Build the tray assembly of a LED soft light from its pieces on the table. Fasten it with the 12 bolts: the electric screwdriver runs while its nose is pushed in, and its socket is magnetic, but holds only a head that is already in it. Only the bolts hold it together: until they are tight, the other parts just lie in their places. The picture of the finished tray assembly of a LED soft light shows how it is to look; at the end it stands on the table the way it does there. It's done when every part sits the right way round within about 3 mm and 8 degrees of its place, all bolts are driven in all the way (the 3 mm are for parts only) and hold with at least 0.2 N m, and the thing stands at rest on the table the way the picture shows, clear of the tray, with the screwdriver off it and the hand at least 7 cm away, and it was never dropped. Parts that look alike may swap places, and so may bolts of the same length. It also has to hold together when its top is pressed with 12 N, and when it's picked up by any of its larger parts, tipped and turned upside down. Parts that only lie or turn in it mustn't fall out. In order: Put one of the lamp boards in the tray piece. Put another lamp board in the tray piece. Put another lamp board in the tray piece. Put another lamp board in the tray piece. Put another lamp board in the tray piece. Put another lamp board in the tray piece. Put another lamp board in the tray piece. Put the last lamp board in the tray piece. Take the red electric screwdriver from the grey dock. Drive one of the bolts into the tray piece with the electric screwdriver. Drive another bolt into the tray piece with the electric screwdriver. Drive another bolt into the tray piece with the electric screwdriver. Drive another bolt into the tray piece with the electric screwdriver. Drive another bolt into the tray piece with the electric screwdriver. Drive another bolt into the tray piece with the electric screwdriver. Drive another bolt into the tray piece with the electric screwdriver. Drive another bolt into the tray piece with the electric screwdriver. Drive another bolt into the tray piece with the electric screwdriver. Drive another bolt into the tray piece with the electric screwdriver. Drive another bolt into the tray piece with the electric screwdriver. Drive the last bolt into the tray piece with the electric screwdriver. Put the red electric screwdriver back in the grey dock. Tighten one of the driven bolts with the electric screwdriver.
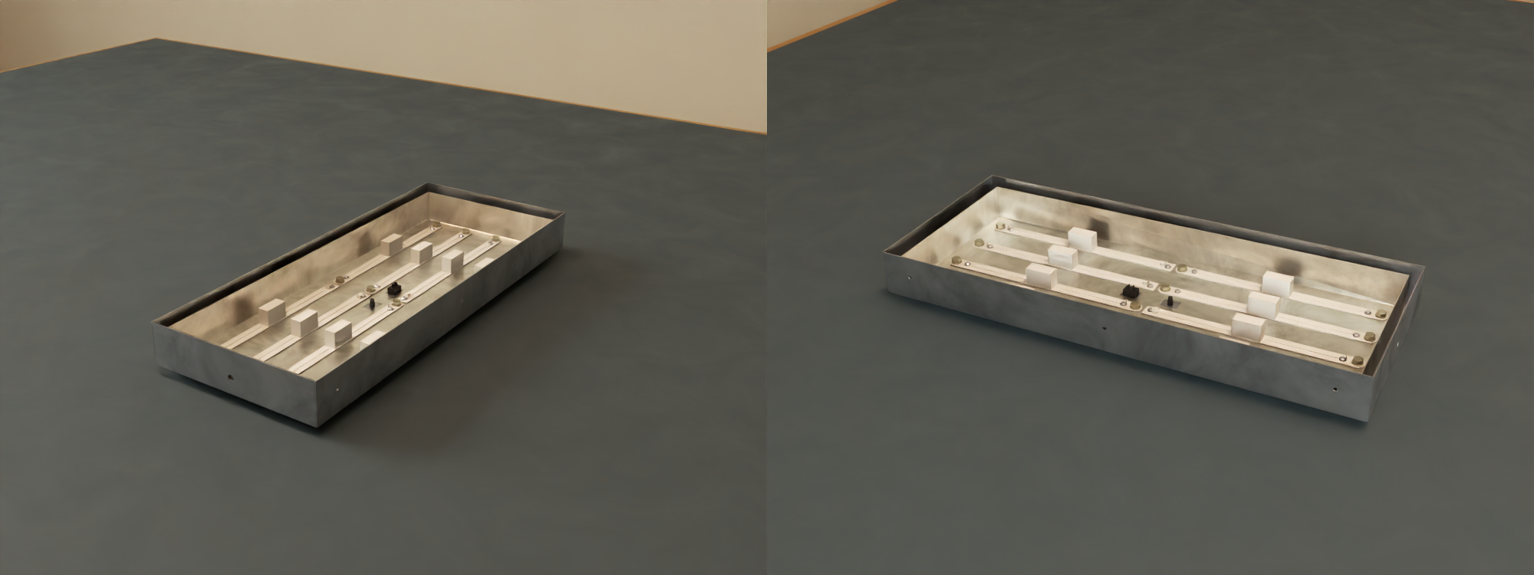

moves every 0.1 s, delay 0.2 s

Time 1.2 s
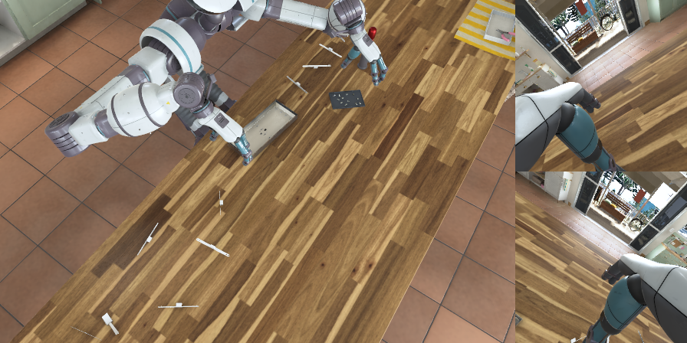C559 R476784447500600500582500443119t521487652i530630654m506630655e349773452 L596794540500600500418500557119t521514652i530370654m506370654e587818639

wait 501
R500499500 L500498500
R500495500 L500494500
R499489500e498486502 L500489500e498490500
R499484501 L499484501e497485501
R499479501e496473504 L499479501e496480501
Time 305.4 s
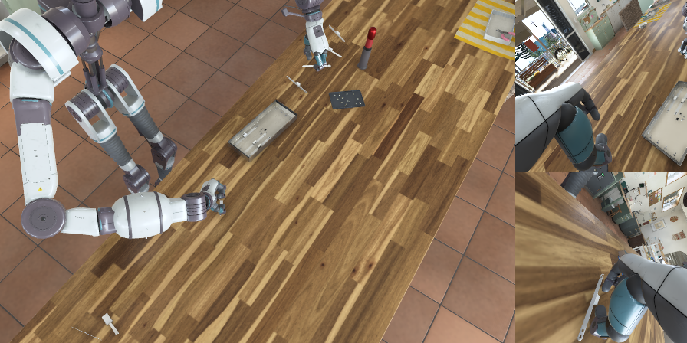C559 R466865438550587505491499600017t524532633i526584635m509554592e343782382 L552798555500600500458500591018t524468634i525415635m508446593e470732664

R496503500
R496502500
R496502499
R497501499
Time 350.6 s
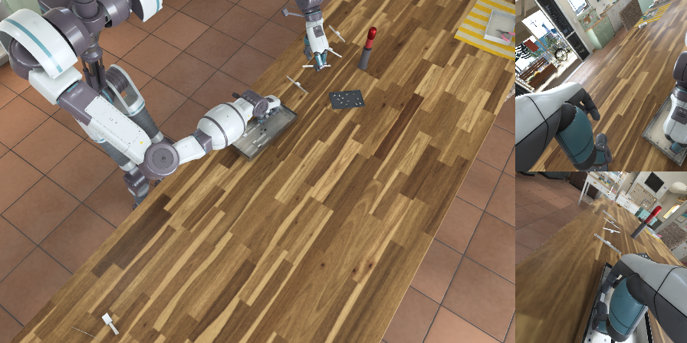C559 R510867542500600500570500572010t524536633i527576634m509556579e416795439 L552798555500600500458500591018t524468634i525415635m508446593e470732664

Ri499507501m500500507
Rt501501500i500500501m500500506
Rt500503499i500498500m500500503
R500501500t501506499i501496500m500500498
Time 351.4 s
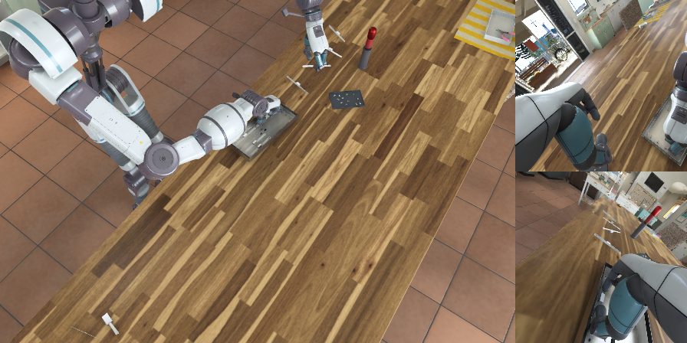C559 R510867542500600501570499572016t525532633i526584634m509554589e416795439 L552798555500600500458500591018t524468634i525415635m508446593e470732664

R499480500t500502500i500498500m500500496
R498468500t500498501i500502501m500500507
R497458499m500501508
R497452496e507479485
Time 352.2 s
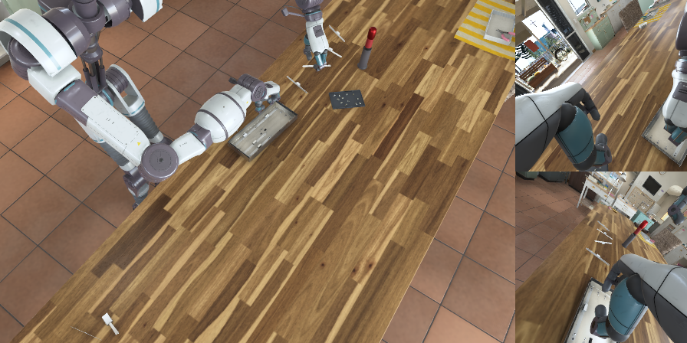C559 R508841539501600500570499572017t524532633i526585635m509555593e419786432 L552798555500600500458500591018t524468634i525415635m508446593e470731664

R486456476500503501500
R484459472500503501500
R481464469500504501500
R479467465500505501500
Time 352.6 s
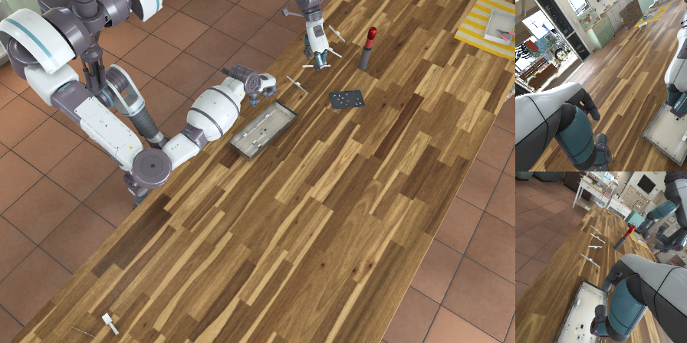C559 R503822530501600501572499569017t525532633i526585635m509555593e417777421 L552797555500600500458500591018t524468634i525415635m508446593e470731664

R478470463500505501500e479483467
R478473462500505501500
R478476461500506501500
R476480459500507501500
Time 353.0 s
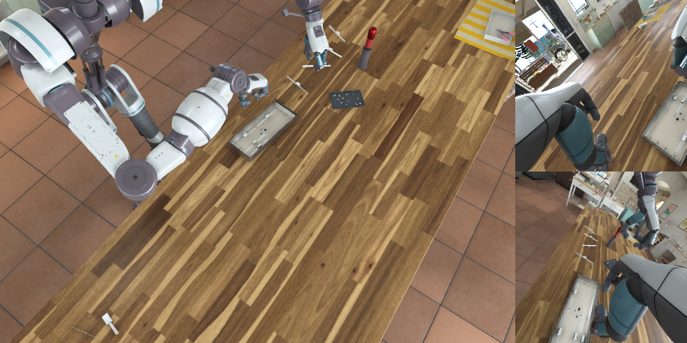C559 R494808516501600501577499564017t525532633i526585635m509555593e409771408 L552798555500600500458500591018t524468634i525415635m508446593e470731664

R474482457499507501500
R473485456499507501500e463487469
R473487456500506501500
R474487456500506501500
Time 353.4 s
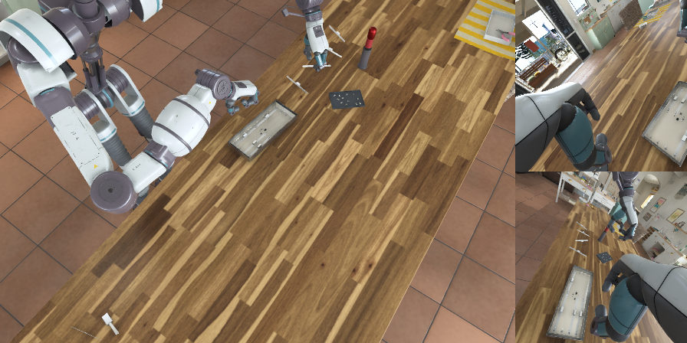C559 R484800499501600501583499556017t525532633i526585635m509555593e396767395 L552798555500600500458500591018t524468634i525415635m508446593e470731664

R473489457500506501500
R473491455500507501500
R473494454500507501500e452487477
R473495453500507501500
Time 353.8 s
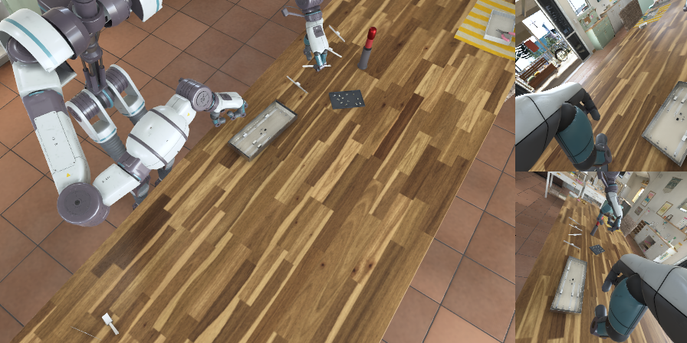C559 R473794481501600501588499548017t525532633i526585635m509555593e379763383 L552798555500600500458500591018t524468634i525415635m508446593e470731664

R473496453499507501500
R472498454499506501500
R472498455500506501500
R472498455500507501500e445484490
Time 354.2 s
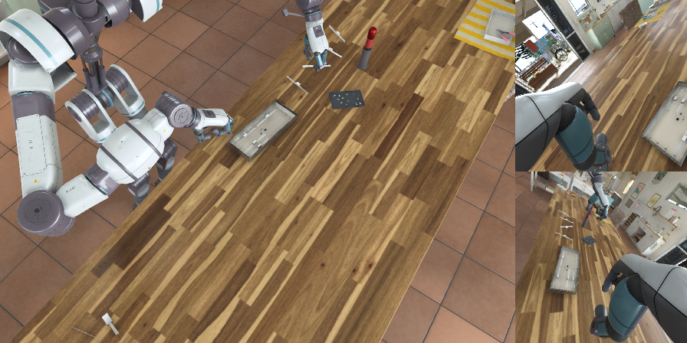C559 R462792461501600500592499539017t525532633i526585635m509555593e357758374 L552798555500600500458500591018t524468634i525415635m508446593e470731664

R473499455500507501500
R474499455500506500500
R474501455500506500500
R473499455500507500500
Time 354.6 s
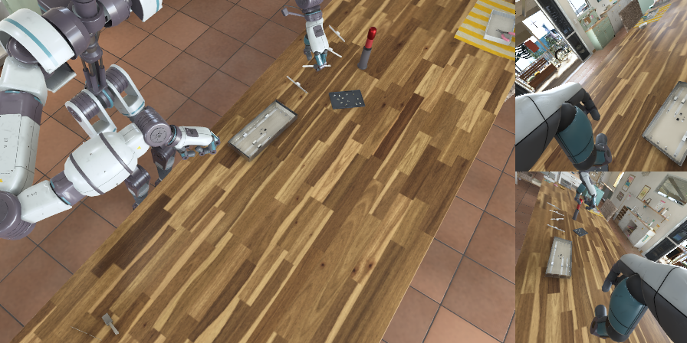C559 R450791442501600500595499530017t525532633i526585635m509555593e334752370 L552797555500600500458500591018t524468634i525415635m508446593e470731664

R472499455500507501500
R472500456499507501500
R473501457499507501500e455479507
R473502457500506501500
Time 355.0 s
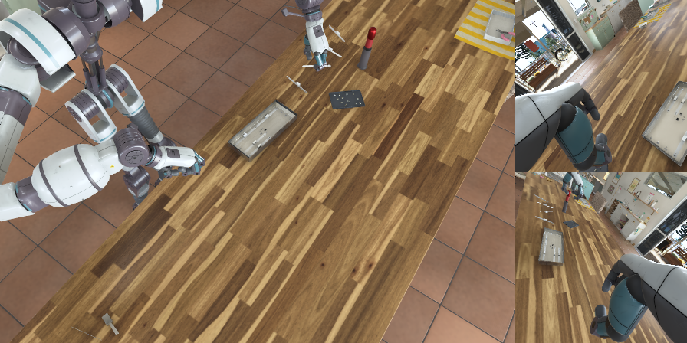C559 R439791423501600501598499521017t525532633i526585635m509555593e311746370 L552798555500600500458500591018t524468634i525415635m508446593e470731664

R473501456500506500500
R472501456500507500500
R472499456500507500500
R472500456500506500500
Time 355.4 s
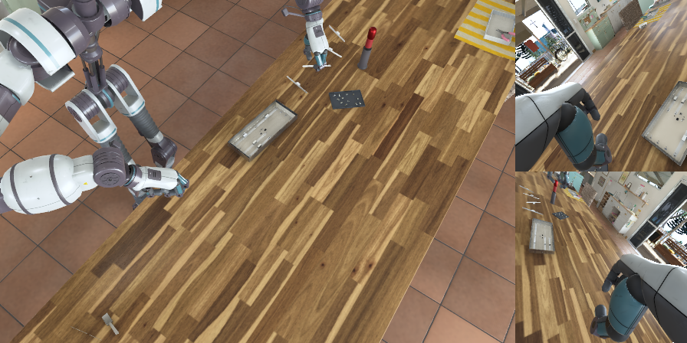C559 R428792405501600500599499512017t525532633i526585635m509555593e293737374 L552798555500600500458500591018t524468634i525415635m508446593e470732664

R472501455500506500500
R472502455500506501500
R473502455500506501500
R474502455500505500500
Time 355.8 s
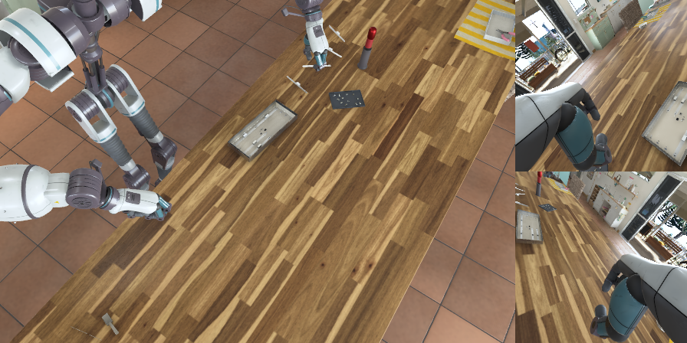C559 R416792386501600500600499503017t525532633i526585635m509555593e278729379 L552798555500600500458500591018t524468634i525415635m508446593e470732664

R473501455499504500500
R473500454499503500500
R473502455500503500500
R474504456500503500500e490496507
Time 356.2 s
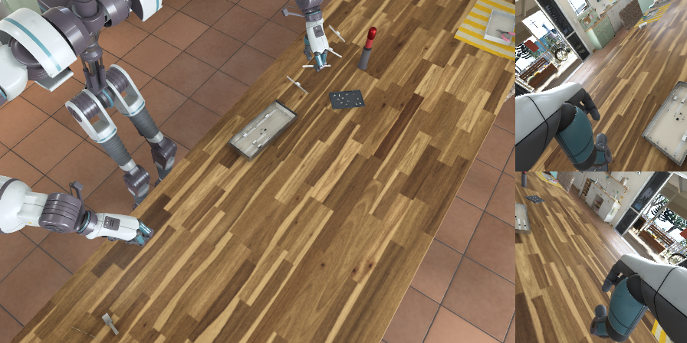C559 R405792367501600500600499496017t525532633i526585635m509555593e268723384 L552798555500600500458500591018t524468634i525415635m508446593e470732664

R474506458
R476506461500501501500
R478500463499501500500
R480506470
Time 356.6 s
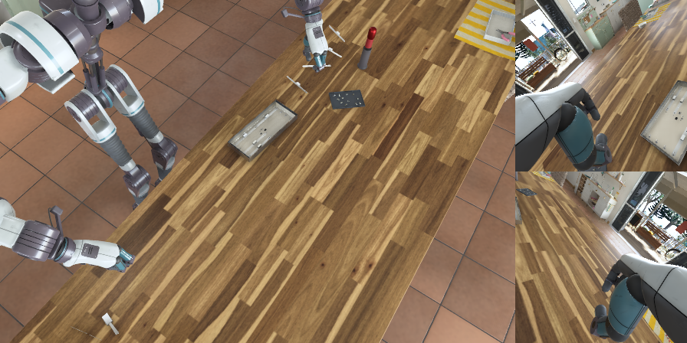C559 R394795349501600500600499493017t525532633i526585635m509555593e264721387 L552798555500600500458500591018t524468634i525415635m508446593e470732664

R485508477
R491507485
R495506492
hold
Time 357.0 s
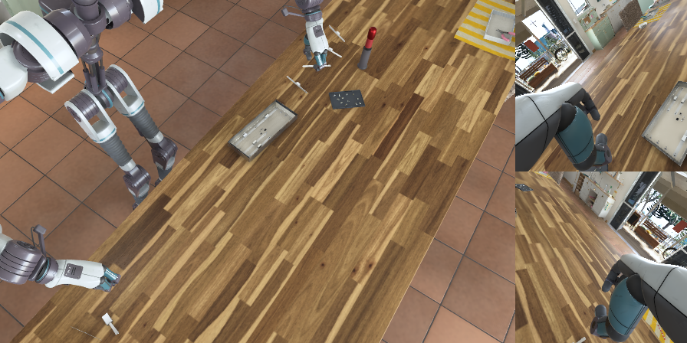C559 R386796337501600500600499492017t525532633i526585635m509555593e263719388 L552797555500600500458500591018t524468634i525415635m508446593e470731664

hold
hold
hold
hold
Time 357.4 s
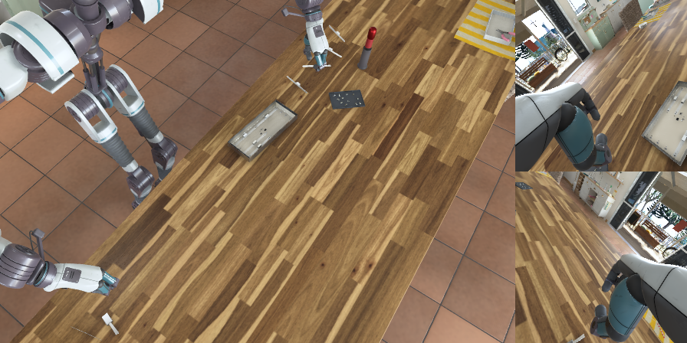C559 R386797336500600500600499492017t525532633i526585635m509555593e263720388 L552798555500600500458500591018t524468634i525415635m508446593e470731664

hold
B499502500
B498505500
B497509500
B496513500
B494516500
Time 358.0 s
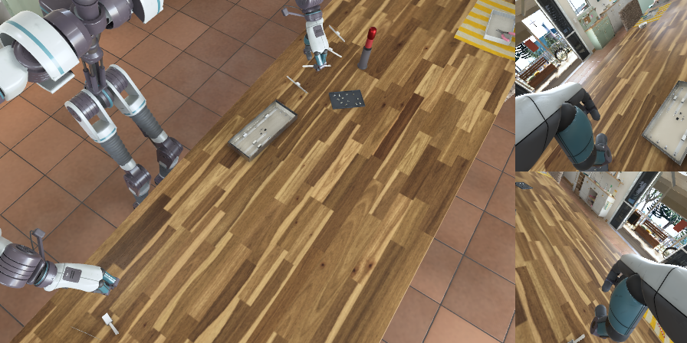C559 R386798336500600500600500492017t525532633i526585635m509555593e263720389 L552797556500600500458500591018t524468634i525415635m508446593e470731665

B493520500
B492523500
B490526500
B489529500
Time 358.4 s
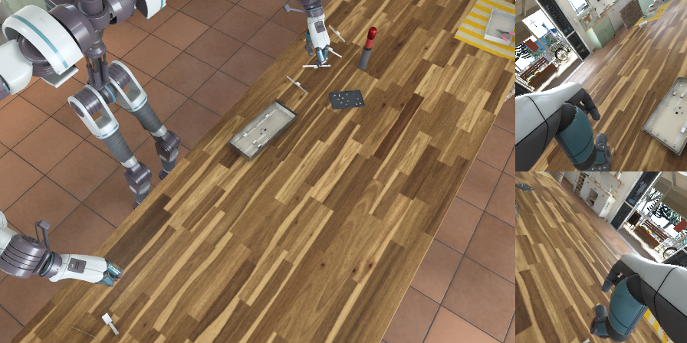C559 R388798343500600500600500492017t525532633i526585635m509555593e265720396 L554798562500600500458500591018t524468634i525415635m508446593e472731672

B489531500
B488534500
B487536500
B486537500
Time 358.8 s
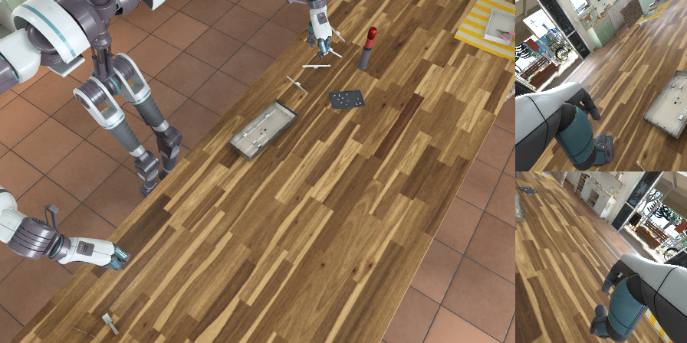C559 R391798355500600500600500492017t525532633i526585635m509555593e268720408 L557797575500600500458500591018t524468634i525415635m508446593e475731684

B486538501
R499500500 B486539501
B486540500
B486541500
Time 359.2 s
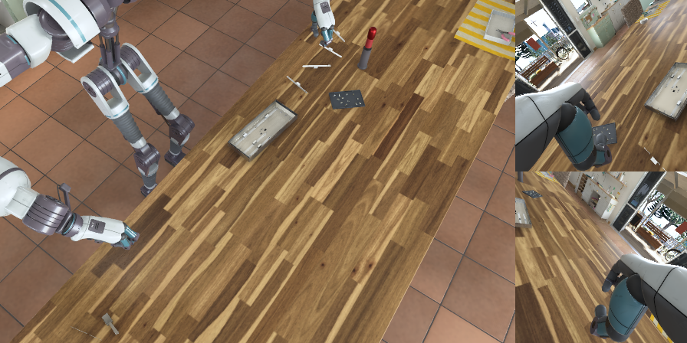C559 R395798371500600500600500492017t525532633i526585635m509555593e272720423 L562798591500600500458500591018t524468634i525415635m508446593e479731700

B485541500
B485540500
B486539500
B487538500
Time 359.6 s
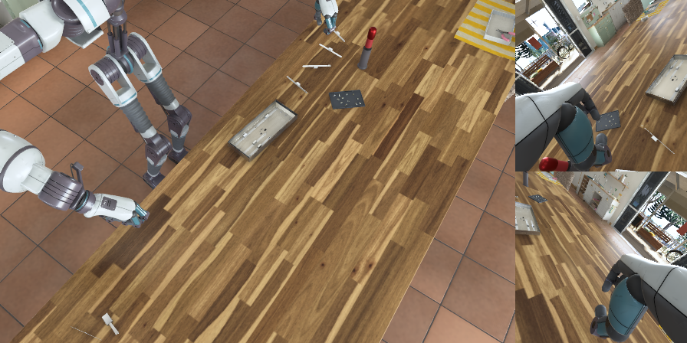C559 R400798388500600500600500492017t525532633i526585635m509555593e277720441 L566798608500600500457500590018t524468634i525415635m508446593e484731717

B487536500
B487535500
B488533500
B489530500
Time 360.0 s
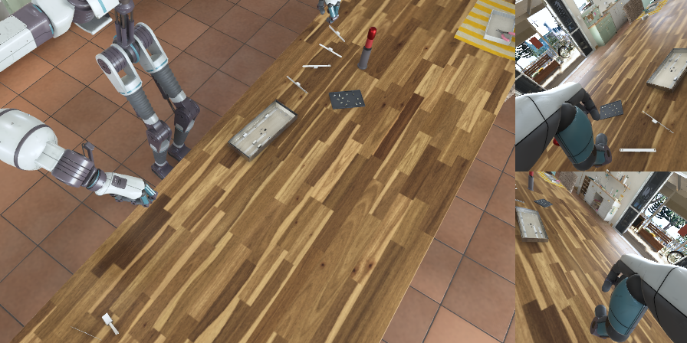C559 R404797405500600500600500492017t525532633i526585635m509555593e281719457 L571798625500600500457500591018t524468634i525415635m508446593e488731733

B490527500
B491524500
B493521500
B494518500
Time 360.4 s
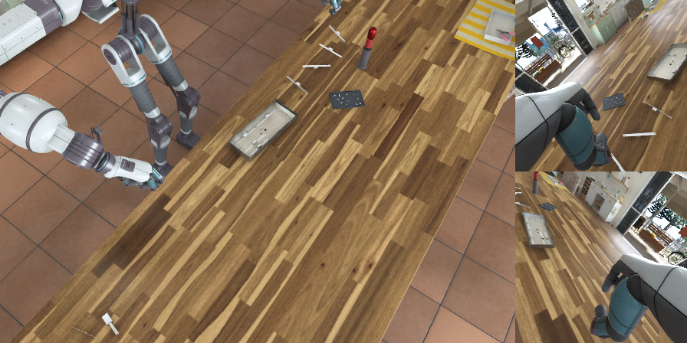C559 R408797419500600500600500492017t525532633i526585635m509555593e285719470 L574798638500600500457500591018t524468634i525415635m508446593e492731747

B495515500
B496511500
B497507500
hold
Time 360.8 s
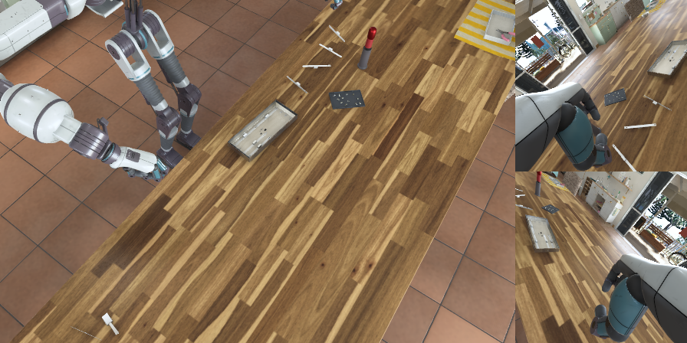C559 R410797426500600500600500492017t525532633i526585635m509555593e287719478 L577798646500600500457500591018t524468634i525415635m508446593e494731755

hold
hold
hold
hold
